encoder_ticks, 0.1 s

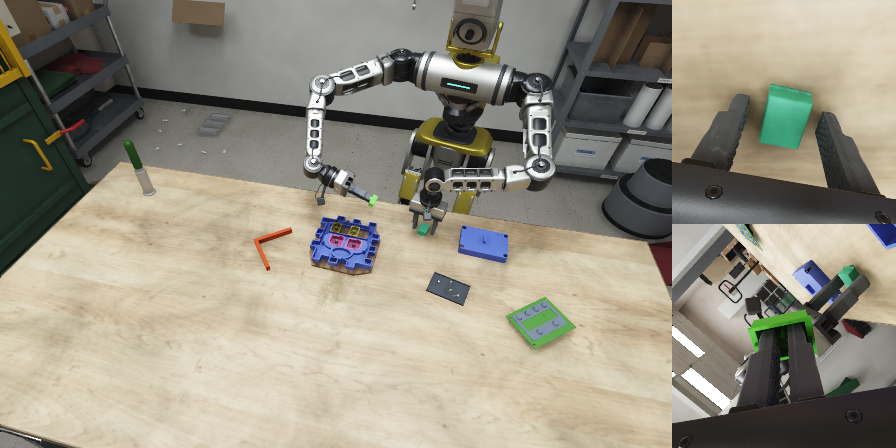R joints 81 46 -110 70 -4 62 8, 500 -133 152, -4 95 -31, -49 -28 -82, 9. L joints 67 20 -90 90 -112 82 71, 416 40 22, -1 0 -100, -3 -100 0, 53. Torso joints 395. Base. Camera 1387 198 983, -63 -32 -71, -45 89 0
2970,2567,791,2850,2007,2751,2141,9,2809,2273,1020,3077,778,2986,2852,53,395,0,0,2048

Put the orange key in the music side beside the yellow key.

2970,2567,791,2850,2007,2751,2142,0,2808,2271,1020,3075,778,2985,2852,53,395,0,0,2048
